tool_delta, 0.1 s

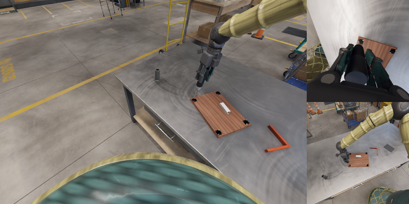R 282 455 564, -6 100 -7, 95 8 32, 34. Camera 662, 0 77 64, 100 0 0

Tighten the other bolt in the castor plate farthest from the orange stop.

R499495500497500500466
